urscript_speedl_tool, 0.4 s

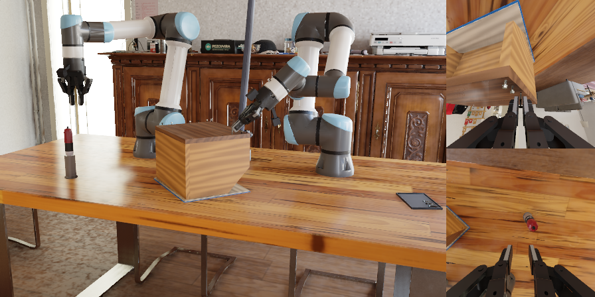R -541 189 1676, 0 100 0, -97 0 23, 27. L 53 253 1491, -72 68 -12, 16 0 -99, 6. Camera 491, 0 22 98, 100 0 0

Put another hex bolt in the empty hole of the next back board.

speedl(in_tool([0.000, 0.000, 0.000, 0.00, 0.00, 0.00]), a=5) # right
rq_move(174) # right
speedl(in_tool([0.005, -0.001, 0.008, 0.00, 0.00, 0.00]), a=5) # left
rq_move(240) # left
